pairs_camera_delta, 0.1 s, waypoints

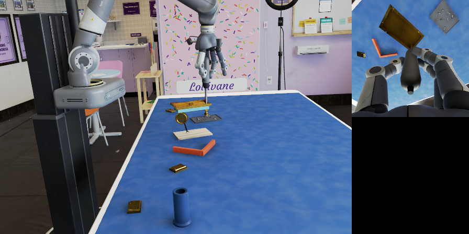R 136 -184 1401, 3 95 30, 63 -25 74, 22, tips 0 -22 174, 30 12 177, 0 23 176, -30 95 176. Base. Camera 504, -6 -96 -28

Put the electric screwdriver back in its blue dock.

position x=-1 y=-25 z=-5 rotation rx=-0.2 ry=+0.1 rz=+0.1 grip=-15 thumb thumb_x=+0 thumb_y=+17 thumb_z=-7 index index_x=+0 index_y=-13 index_z=-5 middle middle_x=+0 middle_y=-17 middle_z=-7
